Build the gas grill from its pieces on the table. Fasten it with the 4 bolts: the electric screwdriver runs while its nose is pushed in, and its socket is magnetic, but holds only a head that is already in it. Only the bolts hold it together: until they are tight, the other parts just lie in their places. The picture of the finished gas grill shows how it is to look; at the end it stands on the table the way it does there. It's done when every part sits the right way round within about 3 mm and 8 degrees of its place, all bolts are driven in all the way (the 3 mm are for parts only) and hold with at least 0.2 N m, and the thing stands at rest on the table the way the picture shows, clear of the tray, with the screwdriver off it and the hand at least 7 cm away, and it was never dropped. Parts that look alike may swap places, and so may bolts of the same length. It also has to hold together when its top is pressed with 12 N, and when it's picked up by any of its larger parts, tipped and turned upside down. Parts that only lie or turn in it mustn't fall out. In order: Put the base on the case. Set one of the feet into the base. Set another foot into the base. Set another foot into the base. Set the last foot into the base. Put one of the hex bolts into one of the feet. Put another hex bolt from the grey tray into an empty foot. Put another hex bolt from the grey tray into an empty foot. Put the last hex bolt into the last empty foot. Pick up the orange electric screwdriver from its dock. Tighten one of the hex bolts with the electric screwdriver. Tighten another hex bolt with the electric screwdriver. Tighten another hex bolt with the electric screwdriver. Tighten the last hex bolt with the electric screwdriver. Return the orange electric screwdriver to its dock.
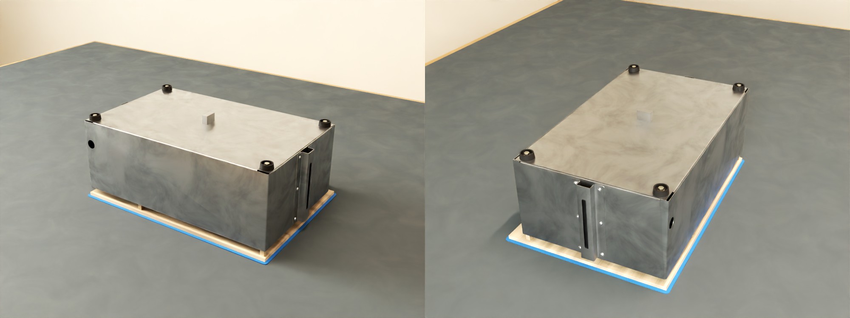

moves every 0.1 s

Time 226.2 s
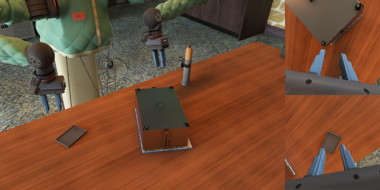C534 R417645439501600501401502486034e295572464 L517643522519592467445538574035e593573628

L455505479498519489500e485495440
R501499502500500500500 L454509479497520489500
R500499502 L452508478497519488500
L452507478498518487500e472494435
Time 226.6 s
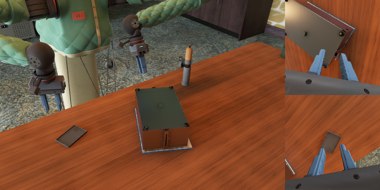C534 R417645439501600502401501485034e295571464 L498647512524588458475547584035e586571602

L452507477499518487500
L453509478499519486500
L457510478499518486500e462495443
L456509476499518486500
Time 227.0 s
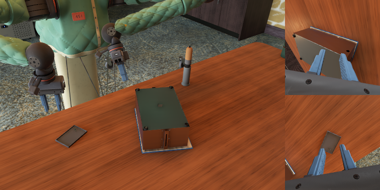C534 R416645439501600502401501486034e295572464 L478651501529582450509550586035e571567575

R501498502 L455509476499516485500
L453510478499516485500e449495445
L451512479500516484500
L453512480500516484500
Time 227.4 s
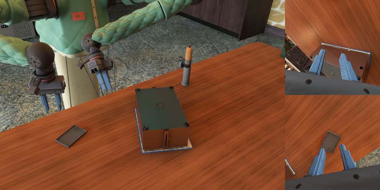C534 R417645439501600502401501486034e295571464 L459656490534575443540544581035e550564552

L454516480500516483500
L458517478500515483500e440499460
L459520478501514483500
L460524478501514483500
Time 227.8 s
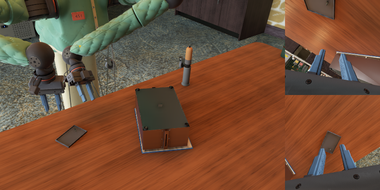C534 R417645439501600502401501485034e296571464 L441664480538566436566529569035e524563534

L464529482501513483500
L466533485501513482500e452533475
L472534489501511484500e472553482
L481533493501509486500e486560489
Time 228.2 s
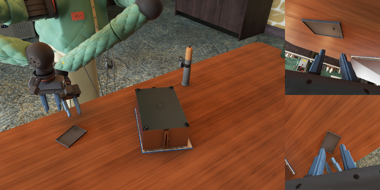C534 R416645439501600502401501485034e296571464 L427678472542558430582508556035e505574523

Re503500498 L491525498501506491500e495547495
L496515501500503495500e500532498
L499504502
L500503503500501499500
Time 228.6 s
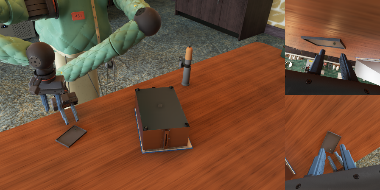C534 R417645439501600502401501485034e296571464 L424686471543555428586500551035e504588522

hold
hold
hold
hold
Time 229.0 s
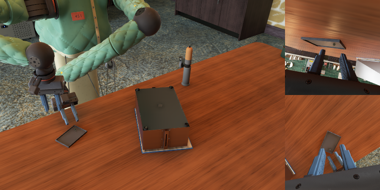C534 R417645439501600502401501486034e296571464 L424686471543555428586499551035e504588522

hold
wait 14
L500499501500500500497
L501500499500499500500
L504503496500498500500
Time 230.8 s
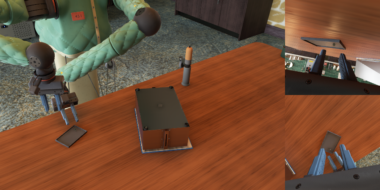C534 R417645439501600502401501485034e296571464 L425686471543555428586499551032e504588522

L506506492500497500497
L506508491499497500500
L504508494499498500497e501517500
Re503502498 L502507498500499500500e505521502
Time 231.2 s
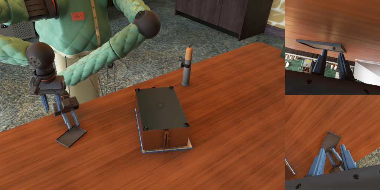C534 R417645439501600502401501485034e296572464 L427690467546554430584500554026e504592522

L501505501500499500497e507522503
L501501501e506518503
L500504502500500500497
L500502501
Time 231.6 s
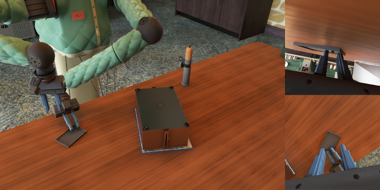C534 R417645439501600502401501485034e296571464 L427691467547554430583499555020e506598523

L499502501500500501497
hold
L498502500500501501497
L499501501
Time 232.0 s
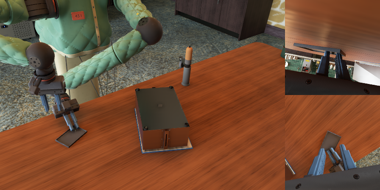C534 R417645439501600502401501486034e296571464 L427692467547554430584499555014e506598523

L500500502501500501497
L501500502501500501494
L501500501500500501496
L501500501500500500497
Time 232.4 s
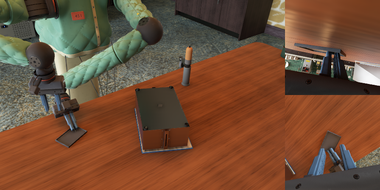C534 R417645439501600502401501486034e296571464 L427692467546554429584500555007e507598523

hold
hold
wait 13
L501498501
L501494500
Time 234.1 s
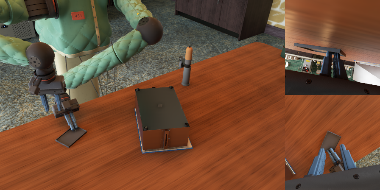C534 R417645439501600502401501485034e296571464 L427692467546554430584500555006e507598523

L504485500502500502500
L508476501503500503500
L518469500505500503500
L526466497507500504500
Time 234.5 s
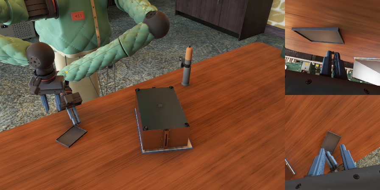C534 R417645439501600502401501485034e296571464 L433681466544560433584500555006e514592525

L534467494508499505500
L537470492508499506500
L540474491508500506500
L543476490509500506500
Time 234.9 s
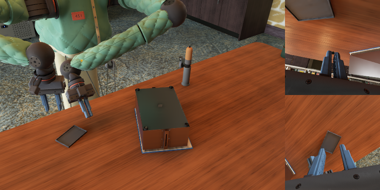C534 R417645439501600502401501486034e296571464 L449670463538571441583500555006e531582535

L546476491509500506500
L546477493509500506500
L547480494509500506500
L549481492509499506500
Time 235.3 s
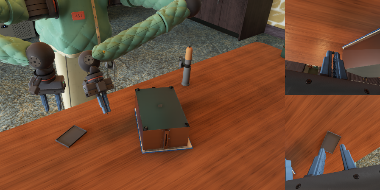C534 R417645439501600502401501486034e295571464 L469661459532582452583500555006e548576548

L550481492509499506500
L549482492508500506500e525494525
L549482493508500506500
L550482493509500506500
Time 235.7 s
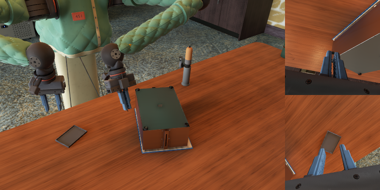C534 R417645439501600502401501486034e295571464 L487655456525589461583501556006e560572560

L550485493509500506500
L549490492509500506500
L552490492509499506500
L550491492509499505500
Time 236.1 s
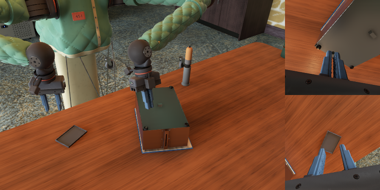C534 R417645439501600502401501485034e295571464 L511650452516596476582501557006e568572569

L550491492508500505500e505506505
L549492492508500506500
L549498492509499506500
L547506492509499505500
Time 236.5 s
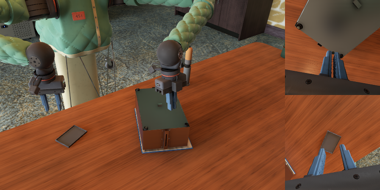C534 R417645439501600502401501486034e295571464 L532648448507599489582501557006e571575572

L539514493507500504500
L530519495506500504500e493519488
L519517498504500503500
L509511501502500501500
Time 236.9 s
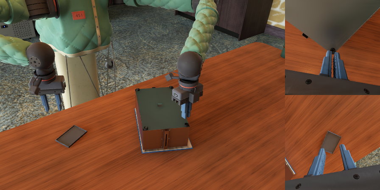C534 R417645439501600502401501485034e295570464 L544656446501600496582501557006e570580571

L503506502
hold
hold
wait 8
L501499501
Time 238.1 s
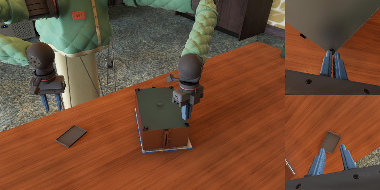C534 R417645439501600502401501486034e295570464 L544657446502600497582500557006e570582570

L501502499
L501504498
L502505498
L502504499
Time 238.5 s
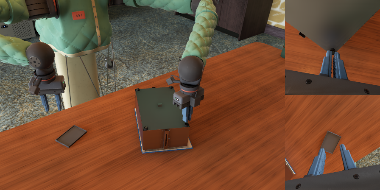C534 R417645439501600502401501486034e295570464 L545659445502600497582501557006e569583569

L501504499
L501502500
L501502501
L501501501
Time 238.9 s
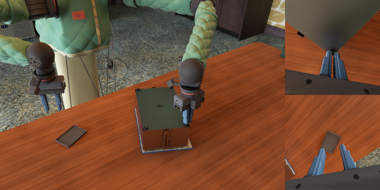C534 R417645439501600502401501485034e295570464 L545661445502600497582501557006e569584569

L500501501
L500500501
L500500501
L499500502
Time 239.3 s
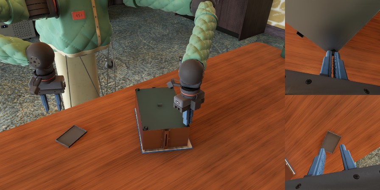C534 R417645439501600502401501486034e295570464 L545662444502600497582501557006e569585569

hold
L500500502
hold
L500499501
hold
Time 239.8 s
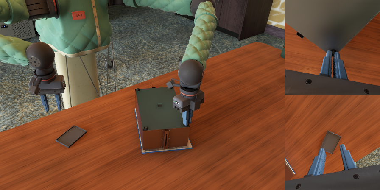C534 R417645439501600502401501485034e295570464 L545662444502600497582500557006e569585569

hold
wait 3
L500500501501500502500
L500500501503501503500
L500500501506501504500
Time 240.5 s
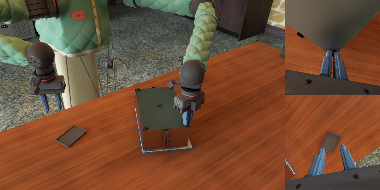C534 R417645439501600502401501486034e295570464 L545662444499600499582501557006e568586568

L500500500507500505500
L500501500508500506500
L500500500508500506500
L500500500507500505500e482508480
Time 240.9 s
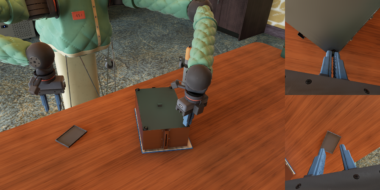C534 R417645439501600502401501486034e295570464 L545662444491599511582501557006e564589563

Re506500496 L500500501506500504500
L500499501504500502500
hold
L500497501
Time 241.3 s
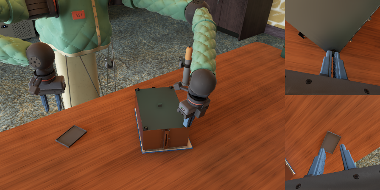C534 R417645439501600502401501485034e295570464 L545663443487598517582501557006e562589560

hold
L501499502
L501500503
hold
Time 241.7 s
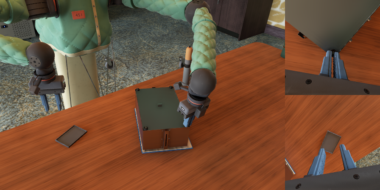C534 R417645439501600502401501486034e295570464 L545663444487598517582501557006e562589560

L501500502
hold
hold
hold
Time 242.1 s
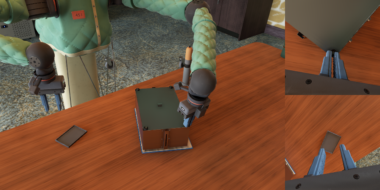C534 R417645439501600502401501486034e295570464 L545663444487598517582501557006e562590560

hold
hold
hold
hold
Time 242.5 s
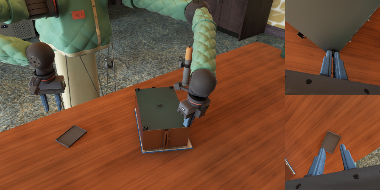C534 R417645439501600502401501486034e295570464 L545663444487598517582501557006e562590560

hold
hold
hold
hold
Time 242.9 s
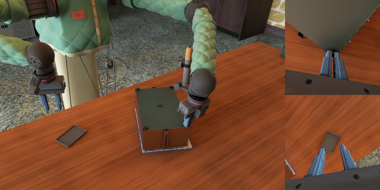C534 R417645439501600502401501486034e295570464 L545663444487598517582501557006e562590560

hold
hold
hold
hold
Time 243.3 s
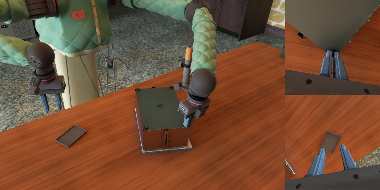C534 R417645439501600502401501486034e295570464 L545663444487598517582501557006e562590560

hold
hold
hold
hold
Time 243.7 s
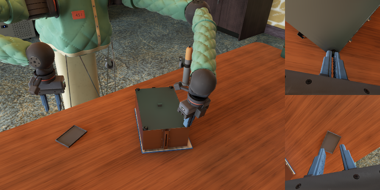C534 R417645439501600502401501486034e295570464 L545663444487598517582501557006e562590560

hold
hold
hold
hold
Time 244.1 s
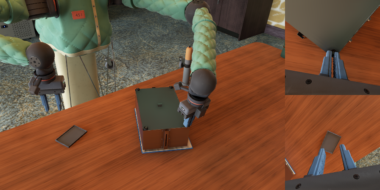C534 R417645439501600502401501486034e295570464 L545663444487598517582501557006e562590560

hold
hold
hold
hold
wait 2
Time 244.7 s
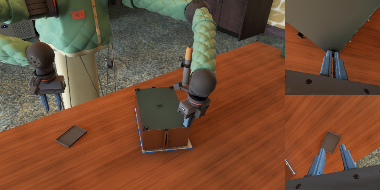C534 R417645439501600502401501486034e295570464 L545663444487598517582501557006e562590560

hold
hold
L500499502500500500509
hold
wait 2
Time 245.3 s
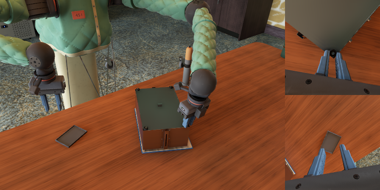C534 R417645439501600502401501485034e295570464 L545663444487598517582501557015e562590560

L500497501
L500495501
L501491504499499500500
L502484511499497499500
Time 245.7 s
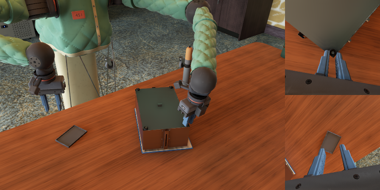C534 R417645439501600502401501485034e295570464 L545661445487598516582501558015e563589561

L503478521500495499540e509490511
L504474533500492498540
L506474542499490497540
L507479547499489498532e524489535
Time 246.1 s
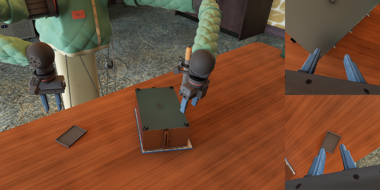C534 R417645439501600502401501485034e295570464 L547652459489598514574499567065e572582573

Re506502497 L507481550500487498500
L506483552500487498500
L506481552499488497500
L508484555499487497500
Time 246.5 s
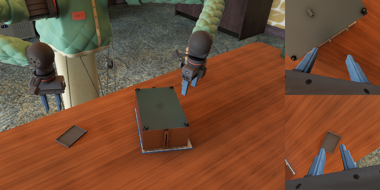C534 R417645439501600502401501486034e295570464 L549645478491599511562497579066e583576594

L508485553500487498500
L507487552500487498500e516494542
Re507500496 L506488552500488498500
L507486553499488498500e512495545
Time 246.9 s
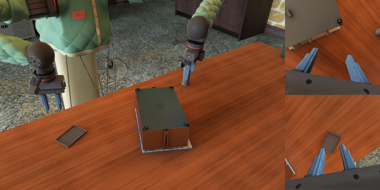C534 R417645439501600502401501486034e295570464 L551640503493599508544496590066e591572615

L509485554499487499500
L508482554499487499500
L508486555499488498500e507498549
L509488554499488498500
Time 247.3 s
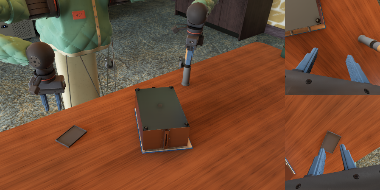C534 R417645439501600502401501485034e295570464 L554633526495600504527497596066e595570639

L509489555499487499500
L509490554499487499500
L509490552499487498500e498504550
L508491552499488499500
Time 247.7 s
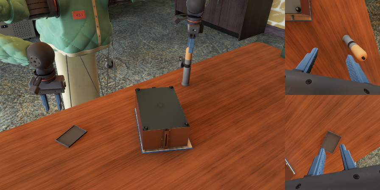C534 R417645439501600502401501486034e295570464 L557630548497600501507499600066e595572664

L508494550499488499500
L507500544499489499500
L505505534500492499500
L502506521500495500500
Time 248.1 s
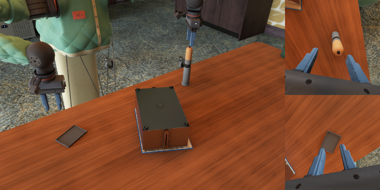C534 R417645439501600502401501486034e295570464 L559631565498600499493501600066e591577685

L501504511
hold
hold
hold
hold
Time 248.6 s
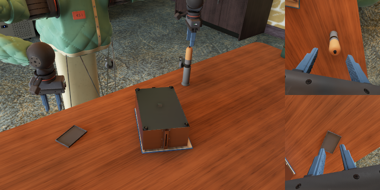C534 R417645439501600502401501485034e295570464 L559631567498600499492501600066e590578688

L499499501
hold
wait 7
L500499501500499499488
L500502503
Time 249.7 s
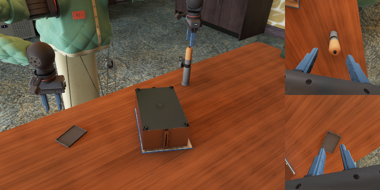C534 R417645439501600502401501486034e295570464 L559632567498600499492501600066e591578688

L499507504
L500516505e500502499
L502525505
L502531504
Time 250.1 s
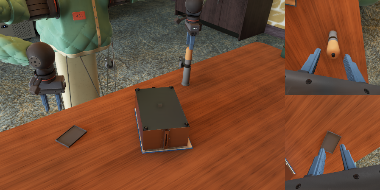C534 R417645439501600502401501485034e295571464 L560639568498600499492501600054e590580689

L500533502
L498531502
L497524501
L498514501
